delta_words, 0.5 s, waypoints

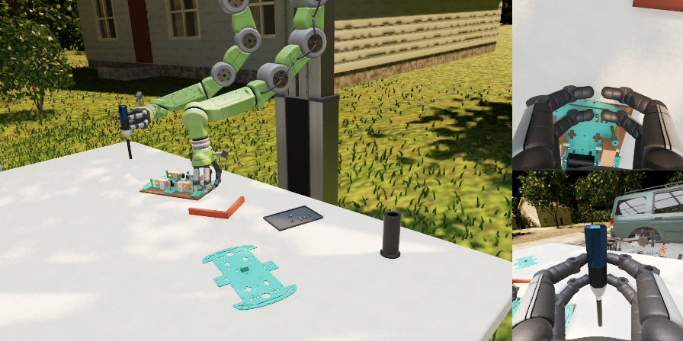R -495 328 1531, -27 0 -96, -96 2 27, 21, tips 18 -19 145, 18 18 144, -18 18 145, -18 -18 145. L -183 532 1345, 11 99 -3, -29 0 -96, 8, tips 18 12 130, 18 -13 130, -18 -12 130, -18 13 130. Base. Camera 550, -2 33 94, 100 5 0

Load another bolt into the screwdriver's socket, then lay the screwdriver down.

R right 0 close 15t500524488i500465481m500464480r500536480 L right 2 down 4 near 1 close 8t500495499i500506498m500506498r500495498 B500500500
